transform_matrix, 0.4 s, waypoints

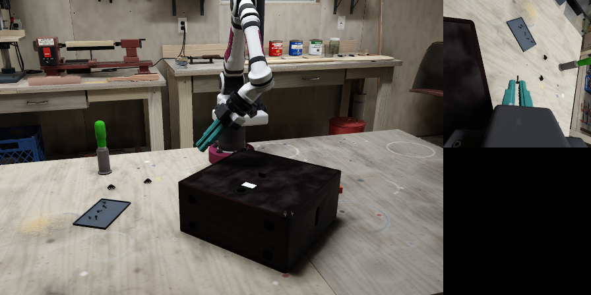R 317 -177 182, -19 -62 -76, -84 -30 45, 6. Camera 1333 -389 553, -91 24 -34, 26 97 0
matrix: 0.507 -0.840 -0.193 0.317 -0.727 -0.295 -0.620 -0.177 0.464 0.455 -0.760 0.182; gripper: 0.006

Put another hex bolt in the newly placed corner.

matrix: 0.907 -0.399 -0.135 0.297 -0.349 -0.531 -0.772 -0.140 0.236 0.747 -0.621 0.183; gripper: 0.000
